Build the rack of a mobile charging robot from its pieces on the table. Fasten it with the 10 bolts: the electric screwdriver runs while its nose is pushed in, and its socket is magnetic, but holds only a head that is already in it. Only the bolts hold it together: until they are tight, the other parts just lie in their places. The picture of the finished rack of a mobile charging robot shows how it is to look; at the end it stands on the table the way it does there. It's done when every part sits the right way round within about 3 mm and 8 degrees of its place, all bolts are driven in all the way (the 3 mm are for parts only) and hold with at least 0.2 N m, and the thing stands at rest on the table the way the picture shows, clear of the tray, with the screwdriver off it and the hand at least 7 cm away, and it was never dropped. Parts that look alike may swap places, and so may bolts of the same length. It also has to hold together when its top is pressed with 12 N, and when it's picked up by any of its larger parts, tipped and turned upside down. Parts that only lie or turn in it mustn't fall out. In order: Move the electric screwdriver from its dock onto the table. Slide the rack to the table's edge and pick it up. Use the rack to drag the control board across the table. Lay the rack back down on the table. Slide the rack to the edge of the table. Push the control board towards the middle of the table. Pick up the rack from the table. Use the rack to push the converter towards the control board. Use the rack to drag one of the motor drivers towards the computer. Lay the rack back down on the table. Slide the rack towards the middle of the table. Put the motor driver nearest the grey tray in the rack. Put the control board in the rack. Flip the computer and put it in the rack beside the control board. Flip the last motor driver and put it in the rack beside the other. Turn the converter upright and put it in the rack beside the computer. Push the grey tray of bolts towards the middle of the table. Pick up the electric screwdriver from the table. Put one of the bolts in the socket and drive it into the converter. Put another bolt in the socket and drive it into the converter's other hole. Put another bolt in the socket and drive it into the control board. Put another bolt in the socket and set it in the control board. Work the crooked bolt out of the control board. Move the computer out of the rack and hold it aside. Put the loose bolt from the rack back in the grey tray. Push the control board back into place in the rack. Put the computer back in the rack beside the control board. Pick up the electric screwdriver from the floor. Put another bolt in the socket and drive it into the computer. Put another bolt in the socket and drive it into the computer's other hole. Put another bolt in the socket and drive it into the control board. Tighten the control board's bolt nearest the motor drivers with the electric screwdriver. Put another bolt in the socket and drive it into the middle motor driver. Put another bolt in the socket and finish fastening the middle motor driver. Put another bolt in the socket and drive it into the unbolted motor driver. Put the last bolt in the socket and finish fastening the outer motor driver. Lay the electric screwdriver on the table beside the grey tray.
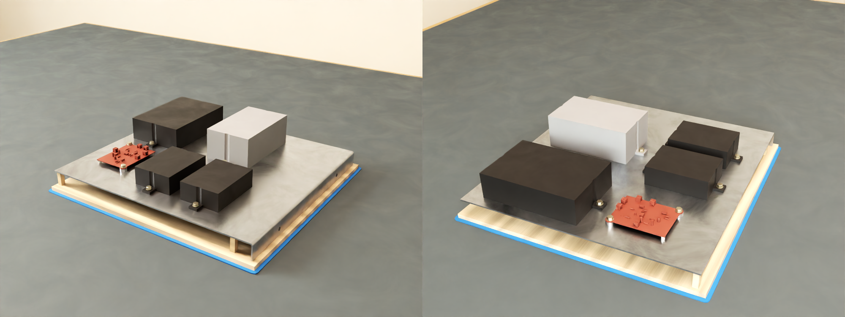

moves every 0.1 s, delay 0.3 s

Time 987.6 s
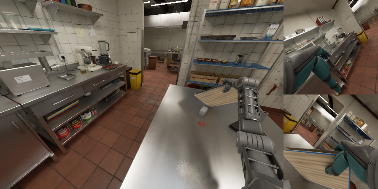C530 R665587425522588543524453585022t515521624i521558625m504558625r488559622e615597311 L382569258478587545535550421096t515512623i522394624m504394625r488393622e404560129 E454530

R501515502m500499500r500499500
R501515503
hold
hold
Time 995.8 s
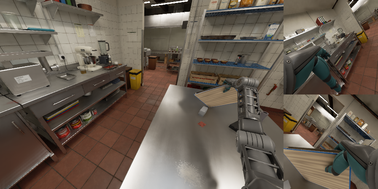C530 R665587425522588543524453585018t515523624i520556625m504556624r488555621e614597312 L382569258478587545535550421096t515512623i522394624m504394625r488393622e403560128 E454530

R497511502 B496498501
R496511503 B496498501
R496511504 B495498500
R495512503 B494498501
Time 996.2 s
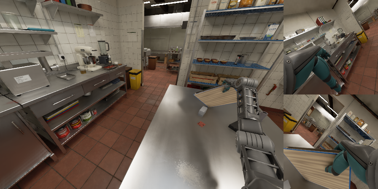C530 R665587425522588543524453585018t515523624i521556625m504556624r488555621e614597312 L382569258478587545535550421096t515512623i522394624m504394625r488393622e404560128 E454530

R495512503 B493498501
R495511504 B492498501
R494511504 B492497501
R493511504498501500500 B491496501
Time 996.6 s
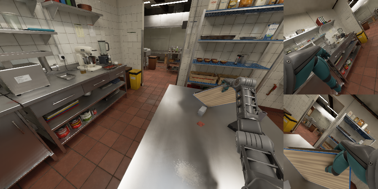C530 R664590422522588543523453585018t515523624i521556625m504556624r488555621e616600308 L384572253478587545535550421096t515512623i522394624m504394625r488393622e406563123 E454530

R493511505 B491496501
R493511505 B490497501
R492512504 B489497501
R491512504 B489496501
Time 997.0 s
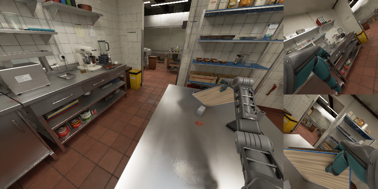C530 R664588422522588543524453585018t515523624i521556625m504556624r488555621e617599307 L385570253478587545535550421096t515512623i522394624m504394625r488393622e407562123 E454530

R492511505t501546479 B489496501
R492511506499501501500 B488496502
R490511505 B488496502
R490511505 B487495502
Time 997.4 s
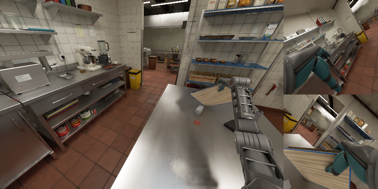C530 R659588429522588542524453585018t515523624i521556625m504556624r488555621e615598313 L383570259478587545535550421096t515512623i522394624m504394625r488393622e405561129 E454530

R491511506 B487495501
R491511507 B487495501
R490511506 B487496502
R489512506499501500500 B486496502
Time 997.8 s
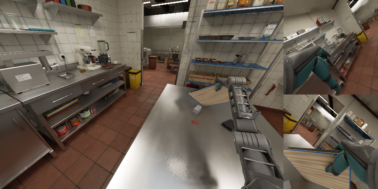C530 R658588428522588543525453585018t515523624i521556625m504556624r488555621e618599310 L387570255478587545535550421096t515512623i522394624m504394625r488393622e409561125 E454530

R489512506 B486495502
R490511506 B486495502
R491511507 B486495502
R490511506 B485495502
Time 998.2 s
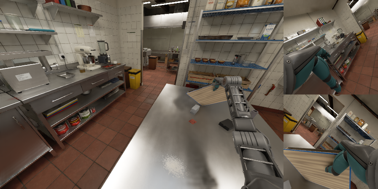C530 R649587434521588543523453585018t515523624i521556625m504556624r488555621e617597314 L387569252477587545537550422096t515512623i522394624m504394625r488393622e413560123 E454530

R489511506498501500500 B485495501
R490511507 B485495501
R490511507 B486495502
R490511506 B486496502
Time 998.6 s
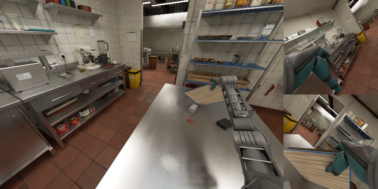C530 R649588433522588543524453585018t515523624i521556625m504556624r488555621e618597312 L388570254478587545536550421096t515512623i522394624m504394625r488393622e411561124 E454530

R490511506499501500500 B486496502
R490511506 B486495501
R491511506e501493501 B486495502
R492511507 Le500500500 B487496502
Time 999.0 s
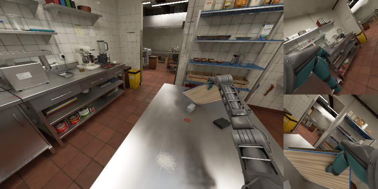C530 R641586439522588542524453585018t515523624i521556625m504556624r488555621e616594316 L388568254477587545537550422096t515512623i522394624m504394625r488393622e413559125 E454530

R491511506499501500500 B487496502
R491511505 B487496501
R492511506 B487496501
R493511506 B488496501
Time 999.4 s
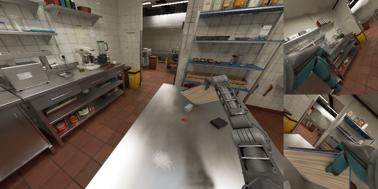C530 R638590439523588542526453584018t515523624i521556625m504556624r488555621e615594315 L385572257478586545536550421096t515512623i522394624m504394625r488393622e408562127 E454530

R493511505 B488496502
R493511505 B489496502
R493511505499501500500 B489496502
R494511506r501494497 B490497501
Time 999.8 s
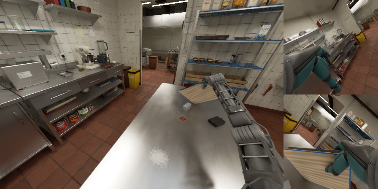C530 R636589440523588542526453584018t515523624i521556625m504556624r488555621e617591314 L387570255478587545536550421096t515512623i522394624m504394625r488393622e410561126 E454530

R494511505 B490497501
R495511504 B491497501
R495511505 B491497501
R496510505r500495498 B492498501
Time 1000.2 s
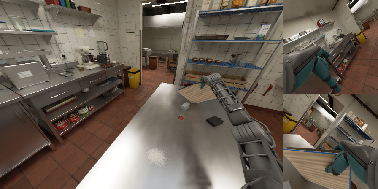C530 R633587442524588542527453584018t515523624i521556625m504556624r488555621e616587315 L386569258478587545535550421096t515512623i522394624m504394625r488393622e408560128 E454530

R496511504 B493498501
R498511503499501500500 B494498501
R498511503r501494498 B494498500
R498511503 B495498500
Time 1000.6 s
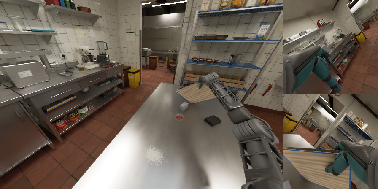C530 R630587443523588542527453584018t515523624i521556625m504556624r488556621e616583315 L386569257478587545535550421096t515512623i522394624m504394625r488393622e408560127 E454530

R498511502 B495499500
R499511503 B496499501
R499511502 B497499501
B498499501
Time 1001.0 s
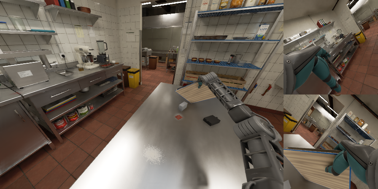C530 R629586443523588542527453584018t515523624i521556625m504556624r488555621e617579314 L386568256478587545535550421096t515512623i522394624m504394625r488393622e408559126 E454530

R500511502
hold
Rt502546479
hold
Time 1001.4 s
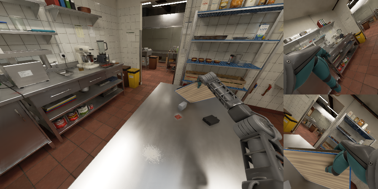C530 R628584444523588542528453584018t515523624i521556625m504556624r488555622e616577315 L386566258479587545535550421096t515512623i522394624m504394625r488393622e407557128 E454530

hold
hold
hold
R501511501499501500500
hold
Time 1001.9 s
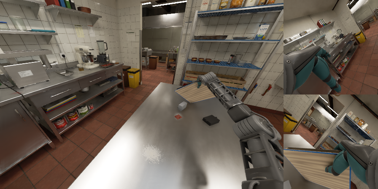C530 R628584444524588542528453584018t515523624i521556625m504556624r488555622e616577316 L386566258479587545535550421096t515512623i522394624m504394625r488393622e407557128 E454530

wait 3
R500497499501500498500
hold
Rr501493497
R501497502501501500500
R501497502
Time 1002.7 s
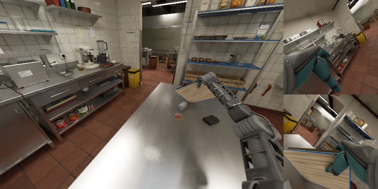C530 R628584444524588542528453584018t515523624i521556625m504556625r488556622e616577315 L386566258479587545535550421096t515512623i522394624m504394625r488393622e407557128 E454530

Rt503547479
hold
hold
hold
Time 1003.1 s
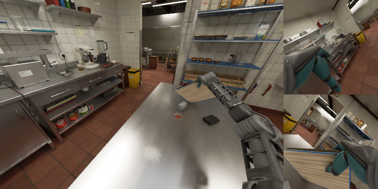C530 R628584444524587542528452583019t515523624i521556625m504556625r488556622e617577315 L386566258479587545535550421096t515512623i522394624m504394625r488393622e407557128 E454530

hold
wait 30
R496494501503500499500e497509502
R496489499505500498500e496520502 Le500500500
R500485496508502498500
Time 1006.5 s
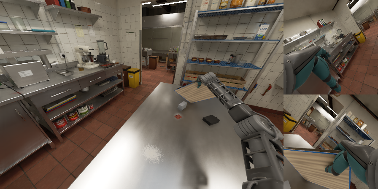C530 R628584444525587542528452583019t515523624i521556625m504556625r488555622e617577315 L386566258479587545535550421096t515512623i522394624m504394625r488393622e407557128 E454530

R503483496509503497500t504547478m500490495
R505481496510503497500
R505484496510502497500m501490495
R509487494508502497500
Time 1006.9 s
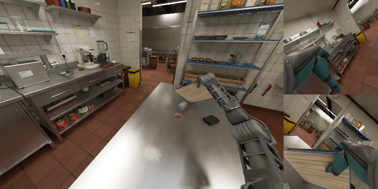C530 R627584443526585546528448581019t515522625i521556625m504556625r488555622e616585316 L386568258479587545535550421096t515512623i522394624m504394625r488393622e407558128 E454530

R517487492506502497500
R525488490505501497500
R528491490505501497500
R529493490505501498500
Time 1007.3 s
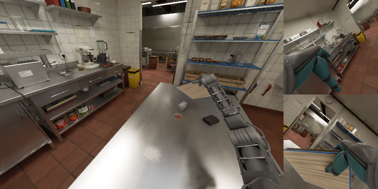C530 R630578441530579554529439573019t515522625i521556625m504556625r488555621e615592314 L386567258478587545535550421096t515512623i522394624m504394625r488393622e407558128 E454530

R528494490505501498500
R528495490505501498500
R528495490505501497500
R529497490504502497500
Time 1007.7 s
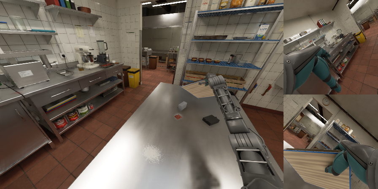C530 R641576436533576557529435570019t515522625i521556625m505556625r488555621e616598312 L386567258479587545535550421096t515512623i522394624m504394625r488393622e407558128 E454530

R529497491504502498500
R528499491504501498500
R528499491504501498500
R528500491
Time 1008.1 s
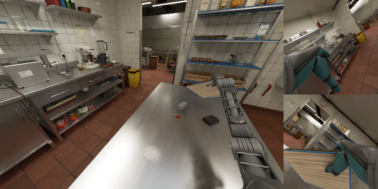C530 R652575432535573559529432567019t515522625i521555625m505555625r488555621e616602310 L386567258479587545535550421096t515512623i522394624m504394625r488393622e407558128 E454530

R529500492503501498500i498477488
R529500492503501498500
R529500492503502498500i498477488
R526499492
